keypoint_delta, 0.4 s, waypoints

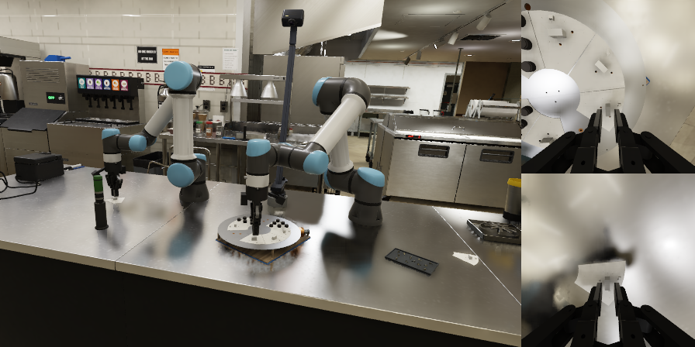R -678 488 1440, 0 100 0, -77 0 64, 17. L 5 441 994, 1 100 -2, 7 -2 -100, 18. Camera 532, 1 25 97, 100 -5 0

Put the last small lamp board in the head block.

R501516498497500506504500499 L574472500504501502496501500
